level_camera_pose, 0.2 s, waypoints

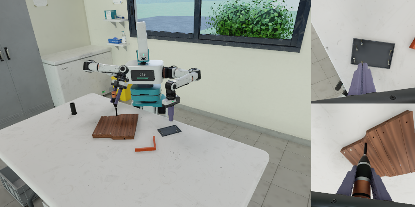R -350 713 1528, -33 84 -43, 79 0 -62, 36. L 76 799 1382, -1 100 1, -79 0 -61, 2. Base. Camera 875, -2 44 90, 100 4 0
R413678632467584457579500438036 L519700595499600501421500439002 B500500500

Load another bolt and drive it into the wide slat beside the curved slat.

R412679632467584458579500438000 L517700595498600501418499442002
